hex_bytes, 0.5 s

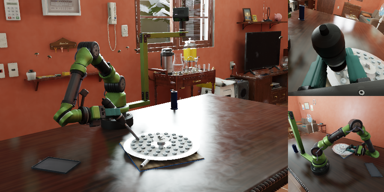R -132 321 1166, 78 13 61, 60 -41 -69, 36. Camera 1228, -1 21 98, 100 3 0

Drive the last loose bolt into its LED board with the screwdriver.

8158227EA800800800B7A
